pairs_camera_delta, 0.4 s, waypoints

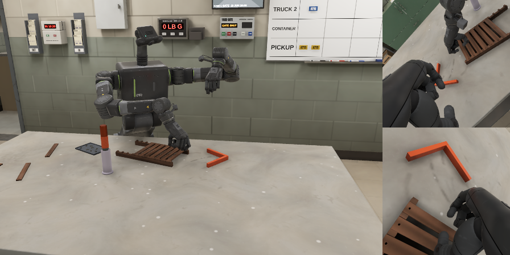R -63 105 1534, -14 93 35, 88 27 -38, 15, tips 17 26 106, 17 68 108, 6 43 74, -10 40 66, -21 39 60. L 100 -173 1703, 1 95 31, 39 -29 88, 18, tips 17 -24 107, 17 -70 107, 6 -44 74, -10 -40 66, -21 -39 59. Base. Camera 618, -1 -95 -31

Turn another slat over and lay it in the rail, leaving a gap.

R: position x=-120 y=-72 z=-55 rotation rx=-0.6 ry=-0.6 rz=-3.5 grip=+1 thumb thumb_x=+0 thumb_y=+0 thumb_z=+0 index index_x=+0 index_y=-1 index_z=+0 middle middle_x=+0 middle_y=+0 middle_z=+0 ring ring_x=+0 ring_y=+0 ring_z=+0 little little_x=+0 little_y=+0 little_z=+0 | L: position x=-17 y=+5 z=-12 rotation rx=-1.6 ry=-6.1 rz=+10.5 grip=+1 thumb thumb_x=+0 thumb_y=+1 thumb_z=+0 index index_x=+0 index_y=+0 index_z=+0 middle middle_x=+0 middle_y=+0 middle_z=+0 ring ring_x=+0 ring_y=+0 ring_z=+0 little little_x=+0 little_y=+0 little_z=+0 | base forward=+0 left=+0 turn_left=+0.0
